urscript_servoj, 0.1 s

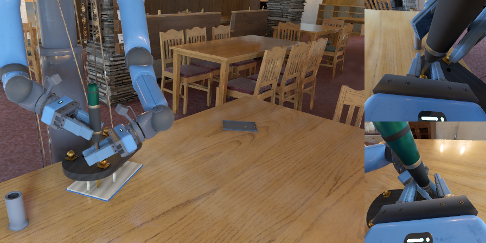R joints 7 -12 115 53 -59 122, 511 -118 212, 70 60 -39, 65 -76 1, 47. L joints -17 26 53 69 -80 79, 516 -134 137, -17 -91 -37, -98 20 -5, 24. Torso joints 724. Base. Camera 1291 -403 573, -74 55 -38, 58 81 3
servoj([0.1288, -0.2125, 2.0072, 0.9232, -1.0295, 2.1312]) # right
rq_move(127) # right
servoj([-0.3036, 0.4559, 0.9172, 1.2010, -1.3901, 1.3802]) # left
rq_move(191) # left
set_torso([0.724])
set_base([0.000, 0.000, 0.0000])

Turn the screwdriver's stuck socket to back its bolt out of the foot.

servoj([0.1077, -0.2300, 2.0202, 0.8940, -0.9755, 2.1662]) # right
servoj([-0.3035, 0.4572, 0.9151, 1.2009, -1.3901, 1.3802]) # left
